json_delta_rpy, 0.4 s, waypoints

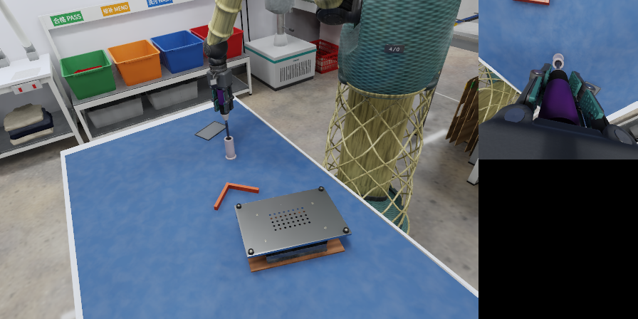R 396 -573 255, 1 1 -100, -13 -99 -1, 35. Base. Camera 1362 -61 831, -71 -35 -61, -37 92 -9

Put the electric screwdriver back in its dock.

{"arm": {"position": {"x": -1.1, "y": 2.5, "z": -48.5}, "rotation": {"roll": -0.2, "pitch": -0.5, "yaw": 0.0}, "grip": 0.22}}
